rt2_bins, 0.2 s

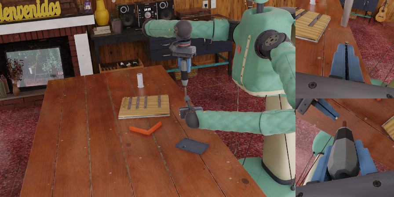R 544 155 1105, 0 0 -100, 71 -70 0, 34. L 542 194 908, -17 -97 -15, -98 17 0, 2. Camera 1000 1741 1659, -14 -91 -39, -98 19 -8

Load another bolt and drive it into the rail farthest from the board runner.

0 122 145 128 128 128 128 255 128 128 128 128 128 128 255
